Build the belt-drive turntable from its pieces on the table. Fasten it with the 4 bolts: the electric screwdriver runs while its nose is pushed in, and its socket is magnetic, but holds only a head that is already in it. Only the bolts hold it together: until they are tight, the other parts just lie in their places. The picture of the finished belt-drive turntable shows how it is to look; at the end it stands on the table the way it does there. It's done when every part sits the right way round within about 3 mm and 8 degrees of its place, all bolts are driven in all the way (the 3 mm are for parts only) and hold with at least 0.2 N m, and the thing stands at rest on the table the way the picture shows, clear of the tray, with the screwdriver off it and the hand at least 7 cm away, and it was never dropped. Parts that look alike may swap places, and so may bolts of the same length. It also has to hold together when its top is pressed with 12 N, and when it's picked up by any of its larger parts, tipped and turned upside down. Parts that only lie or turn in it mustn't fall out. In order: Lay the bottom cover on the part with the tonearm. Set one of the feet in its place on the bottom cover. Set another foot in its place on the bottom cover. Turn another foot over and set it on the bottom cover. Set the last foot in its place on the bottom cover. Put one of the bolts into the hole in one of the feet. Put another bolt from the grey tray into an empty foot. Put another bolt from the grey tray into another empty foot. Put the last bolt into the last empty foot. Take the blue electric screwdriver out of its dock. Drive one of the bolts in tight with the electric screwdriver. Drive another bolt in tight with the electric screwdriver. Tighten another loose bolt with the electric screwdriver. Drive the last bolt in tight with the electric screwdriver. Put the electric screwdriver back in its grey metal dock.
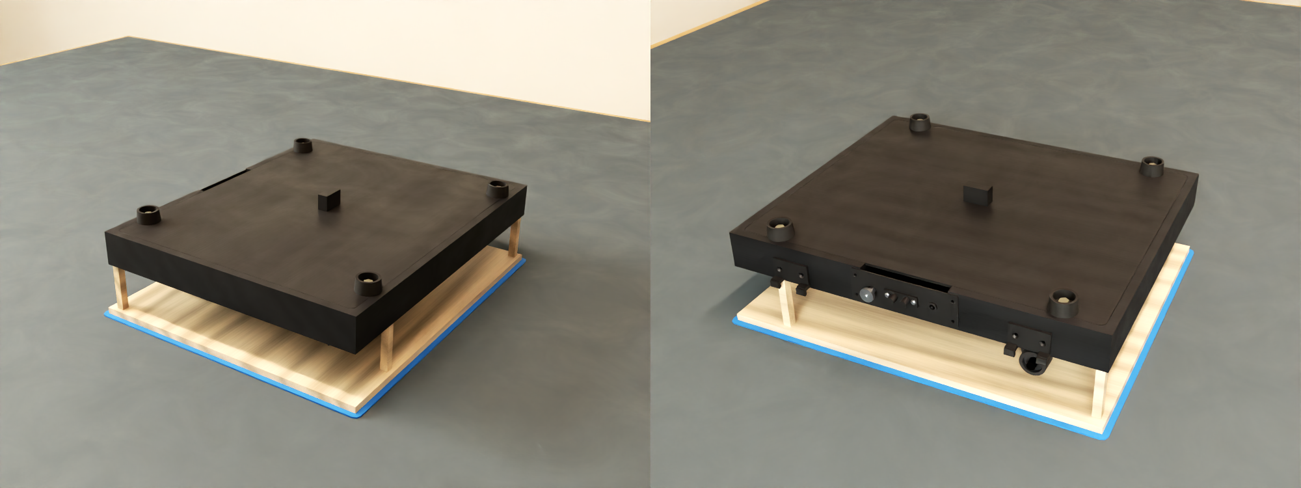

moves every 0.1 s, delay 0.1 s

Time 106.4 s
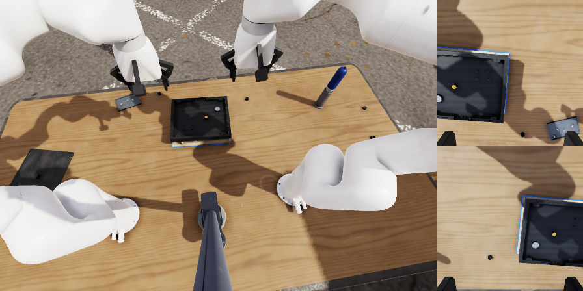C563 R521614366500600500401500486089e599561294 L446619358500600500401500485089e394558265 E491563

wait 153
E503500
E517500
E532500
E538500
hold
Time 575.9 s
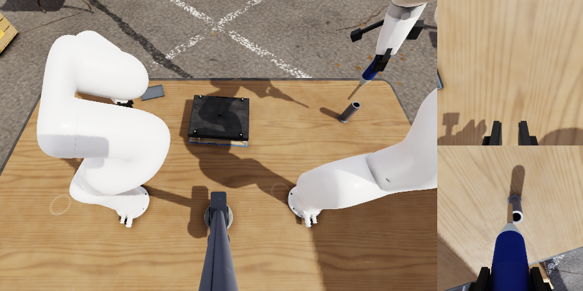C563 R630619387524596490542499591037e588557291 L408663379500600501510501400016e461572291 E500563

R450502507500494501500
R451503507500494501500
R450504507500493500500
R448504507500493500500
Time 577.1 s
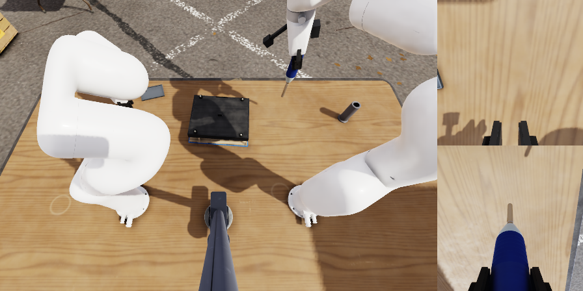C563 R564624395526597497513500599037e581557295 L408663379500600501510501400016e461572291 E500563

R450502508500493500500
R450502507500493500500
R451503505500493500500
R458503505501495500500
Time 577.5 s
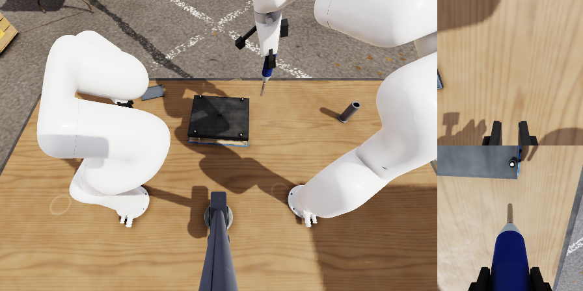C563 R542626398526596499502500600037e575558303 L408663379500600501510501400016e461572291 E500563

R466505505501496500500
R475507502500496500500
R486506501
R495504501
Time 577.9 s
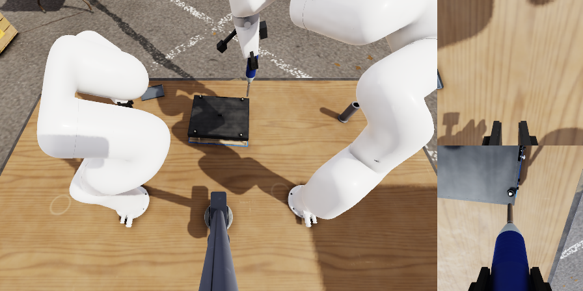C563 R529629399527596501496500600037e569560308 L408663379500600501510501400016e461572291 E500563

hold
hold
R500499500
hold
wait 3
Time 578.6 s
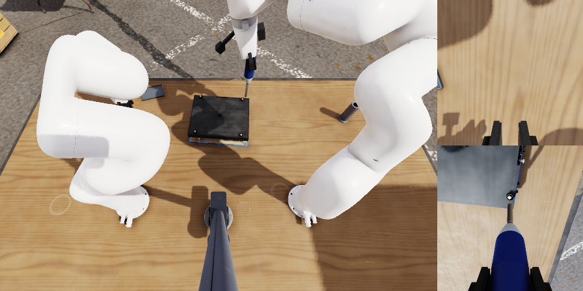C563 R529630399526596501496500600037e569560309 L408663379500600501510501400016e461571291 E500563

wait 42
R498499500
R495501499
R493502499
R493503499
R495502500
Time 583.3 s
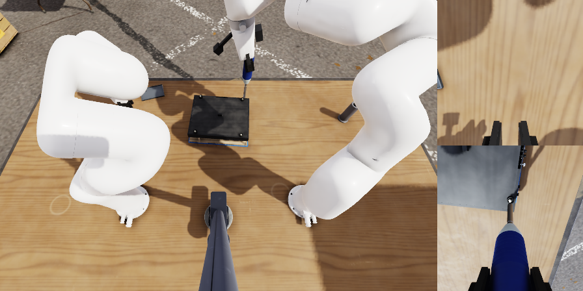C563 R527631399526596501496500600037e568561309 L408663379500600501510501400016e461571291 E500563

R496502500
R498502500
R500502500
R501502500
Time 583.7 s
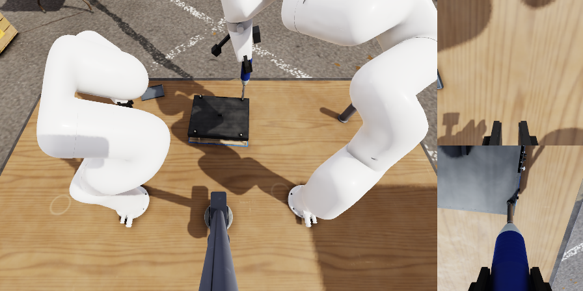C563 R525632399526596501496500600037e567561310 L408663379500600501510501400016e461571291 E500563

R501501500
R501501500
hold
R500501500
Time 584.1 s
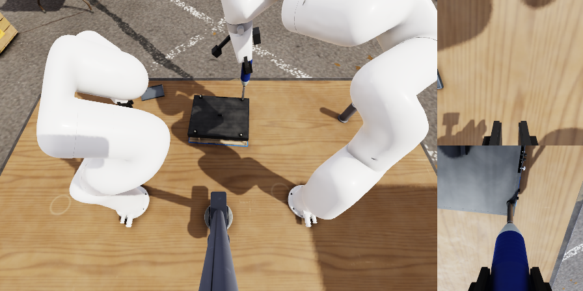C563 R526633399526597501496500600037e567561310 L408663379500600501510501400016e461571291 E500563

R500502500
hold
hold
R500503501
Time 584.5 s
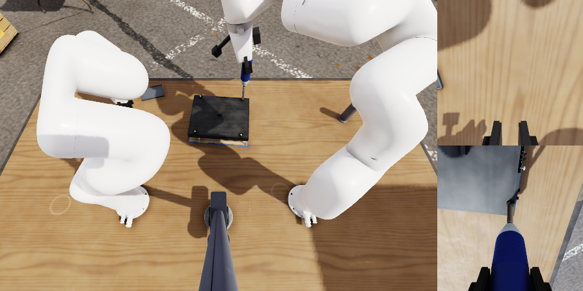C563 R526633399526597501496500600037e567561310 L408663379500600501510501400016e461571291 E500563

hold
hold
hold
hold
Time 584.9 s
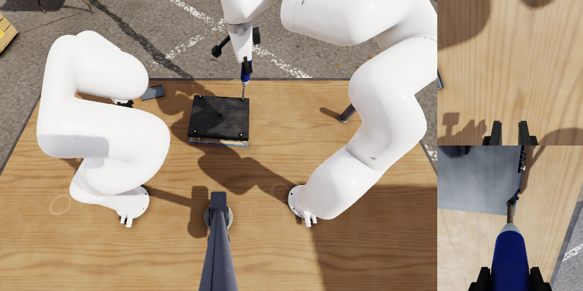C563 R525633399526596501496500600037e567561310 L408663379500600501510501400016e461571291 E500563

hold
hold
hold
hold
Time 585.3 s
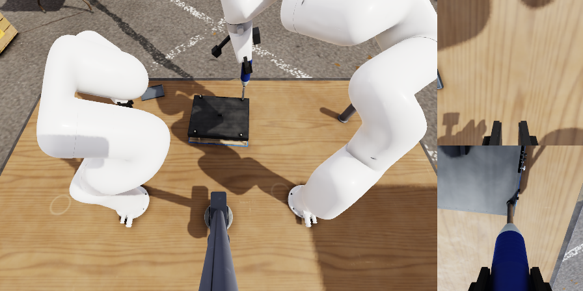C563 R526633399526596501496500600037e567561310 L408663379500600501510501400016e461571291 E500563

hold
hold
hold
hold
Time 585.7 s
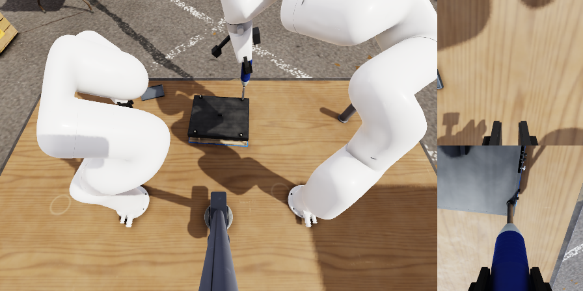C563 R526633399526596501496500600037e567561310 L408663379500600501510501400016e461571291 E500563

R500504501
R500505501
R500505502
R500505501
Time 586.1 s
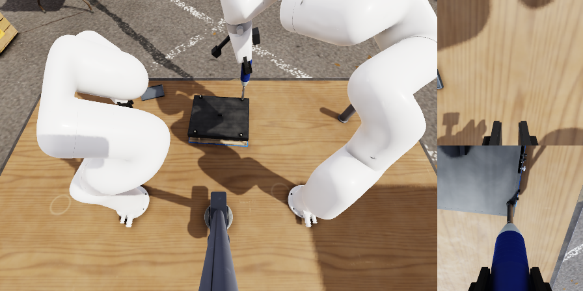C563 R525634400526596501496500600037e567561311 L408663379500600501510501400016e461571291 E500563

R500505500
R500505500
R500506499
hold
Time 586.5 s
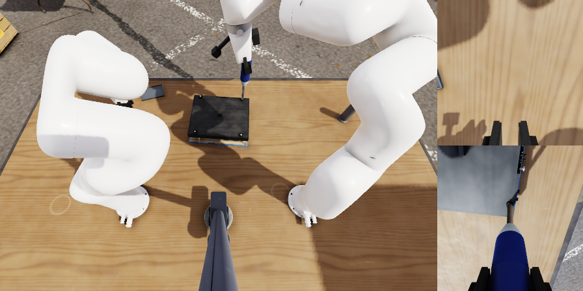C563 R525634400526596501496500600037e567561311 L408663379500600501510501400016e461571291 E500563

R501506499
hold
R502506500
hold
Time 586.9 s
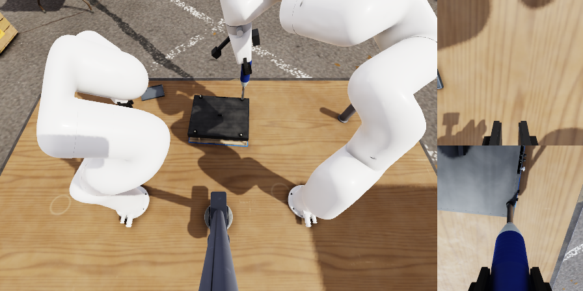C563 R525635400526596501496500600037e567561311 L408663379500600501510501400016e461571291 E500563

R501507500
hold
hold
R500507500
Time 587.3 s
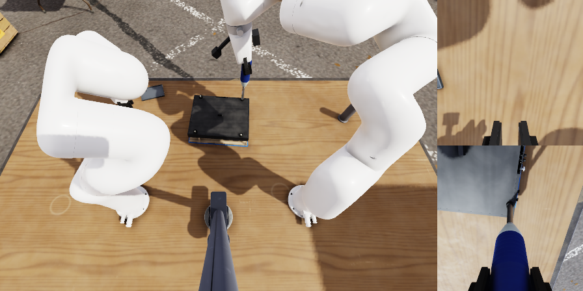C563 R525635400526597501496500600037e567561311 L408663379500600501510501400016e461571291 E500563

hold
hold
R501507499
hold
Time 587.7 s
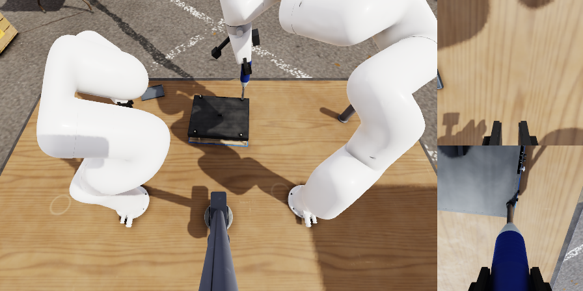C563 R525635400526596501496500600037e567561311 L408663379500600501510501400016e461571291 E500563

hold
R501507500
hold
hold
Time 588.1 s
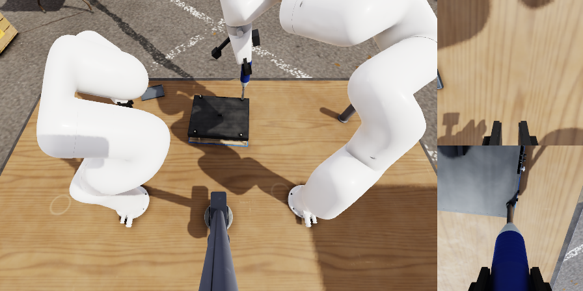C563 R525635400526597501496500600037e567561311 L408663379500600501510501400016e461571291 E500563

R500507500
hold
hold
R501507499
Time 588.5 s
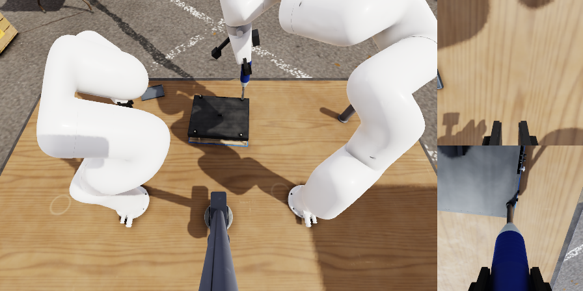C563 R525635400526596501496500600037e567561311 L408663379500600501510501400016e461571291 E500563

hold
hold
hold
R500507500
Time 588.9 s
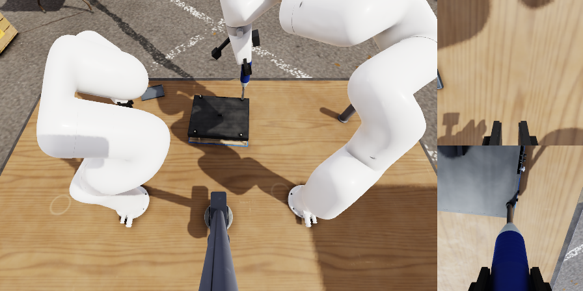C563 R525636400526597501496500600037e567561311 L408663379500600501510501400016e461571291 E500563

hold
hold
R501507499
hold
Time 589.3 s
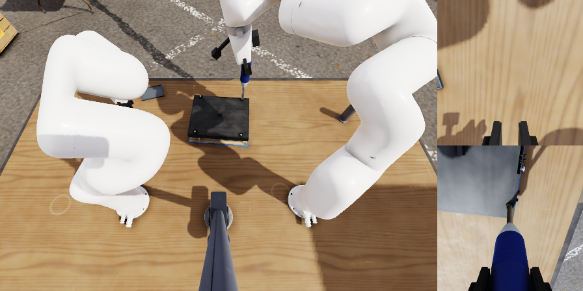C563 R525636400526596501496500600037e567561311 L408663379500600501510501400016e461571291 E500563

hold
hold
Re505500504
hold
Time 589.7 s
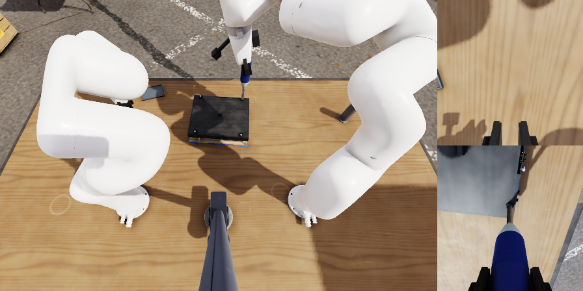C563 R525636400526596501496500600037e567561311 L408663379500600501510501400016e461571291 E500563

hold
R501507500
hold
hold
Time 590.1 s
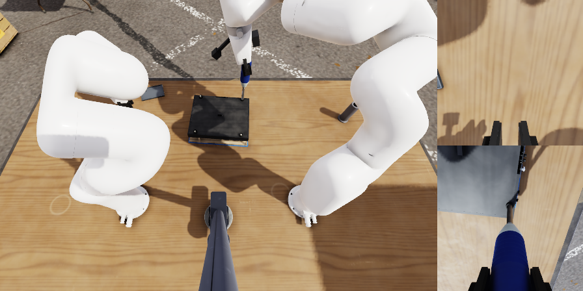C563 R525636400526596501496500600037e568561312 L408663379500600501510501400016e461571291 E500563

hold
hold
hold
hold
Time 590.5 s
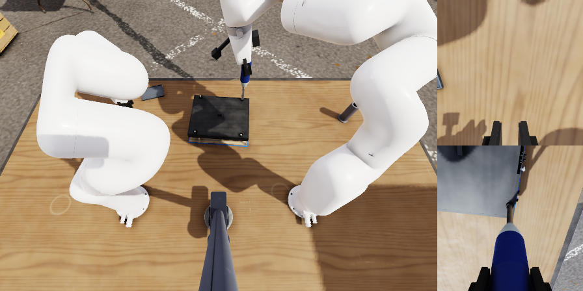C563 R525636400526596501496500600037e568561312 L408663379500600501510501400016e461571291 E500563

hold
hold
hold
hold
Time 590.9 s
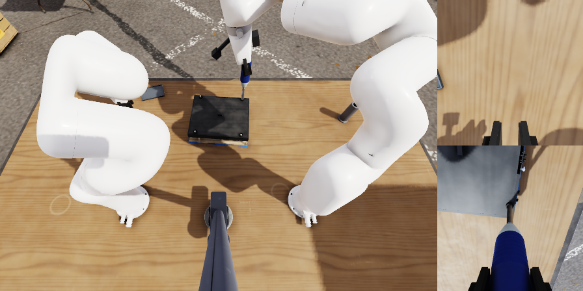C563 R525636400526596501496500600037e568561312 L408663379500600501510501400016e461571291 E500563

hold
hold
hold
hold
